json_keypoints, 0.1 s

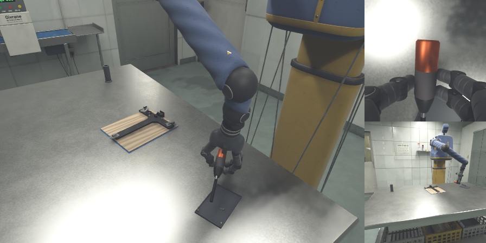R 585 66 71, -6 -21 -98, -64 76 -13, 29, tips 0 -26 176, 15 25 177, -15 25 178. Base. Camera 1064 524 669, -48 -69 -54, -82 57 0
{"arm": {"points": [592.0, 91.3, 187.9, 600.2, 47.2, 74.0, 569.1, 84.5, 67.8], "thumb": [0.0, -26.1, 176.5], "index": [15.2, 25.4, 177.3], "middle": [-15.2, 25.4, 177.8]}, "base": [0.0, 0.0, 0.000]}

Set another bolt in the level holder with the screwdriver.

{"arm": {"points": [598.7, 132.6, 195.1, 599.0, 78.8, 86.5, 576.8, 103.9, 79.4], "thumb": [0.0, -5.3, 168.8], "index": [15.2, 10.0, 172.1], "middle": [-15.2, 7.5, 171.8]}}
